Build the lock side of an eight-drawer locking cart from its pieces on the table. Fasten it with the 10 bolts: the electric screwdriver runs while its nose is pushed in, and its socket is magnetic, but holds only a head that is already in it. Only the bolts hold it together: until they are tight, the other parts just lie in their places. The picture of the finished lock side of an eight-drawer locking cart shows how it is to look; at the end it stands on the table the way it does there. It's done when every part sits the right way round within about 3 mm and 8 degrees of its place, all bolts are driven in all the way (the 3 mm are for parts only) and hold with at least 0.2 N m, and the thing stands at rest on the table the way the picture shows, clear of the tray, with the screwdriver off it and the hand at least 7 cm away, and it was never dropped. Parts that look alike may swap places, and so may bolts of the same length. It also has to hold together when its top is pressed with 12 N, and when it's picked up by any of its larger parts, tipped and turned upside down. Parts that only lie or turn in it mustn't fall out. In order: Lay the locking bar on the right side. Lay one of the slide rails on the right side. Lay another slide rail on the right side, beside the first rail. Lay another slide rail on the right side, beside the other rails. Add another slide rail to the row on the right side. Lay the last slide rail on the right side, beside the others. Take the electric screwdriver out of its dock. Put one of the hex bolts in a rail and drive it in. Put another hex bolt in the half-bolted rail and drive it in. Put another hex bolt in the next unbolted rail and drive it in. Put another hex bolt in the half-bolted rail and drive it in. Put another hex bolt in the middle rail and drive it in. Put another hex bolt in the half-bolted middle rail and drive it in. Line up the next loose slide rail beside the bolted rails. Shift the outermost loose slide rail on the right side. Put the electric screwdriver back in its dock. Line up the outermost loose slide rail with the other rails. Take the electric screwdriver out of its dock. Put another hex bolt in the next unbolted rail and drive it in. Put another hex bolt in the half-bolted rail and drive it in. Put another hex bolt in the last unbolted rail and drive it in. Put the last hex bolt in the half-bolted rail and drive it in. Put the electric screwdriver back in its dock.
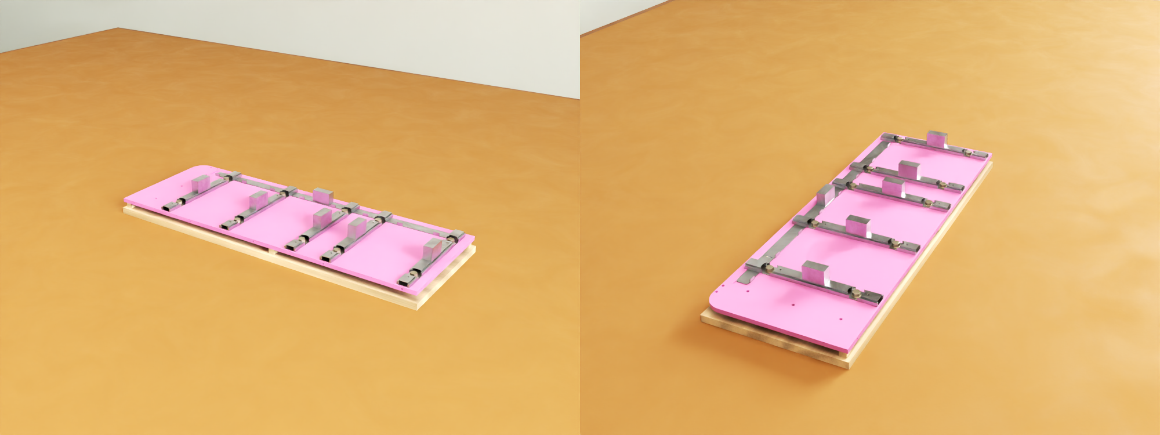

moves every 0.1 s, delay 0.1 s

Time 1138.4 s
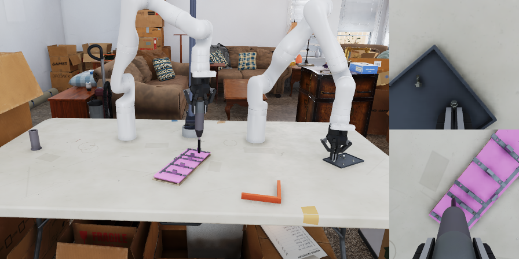C519 R509590566499600500403499475038e444481599 L655643568500600500402500518002e623492582

R500485501500504500500 L499489501
R500479501500509500500 L498478500501503501500
R499479500500514500500 L497470499502507504500
R497481499500517500500 L488467499503510507500e482487510
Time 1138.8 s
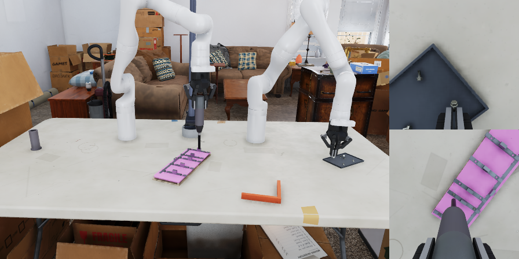C519 R508583567499600501401499487038e443480602 L653635568497600501403497523002e618488585

R495482499500518500500 L475468499504513509500
R492484500500519500500 L462475497504516510500
R489486500500518500500 L456482497503516511500
R486488500500518500500 L452488496503516512500
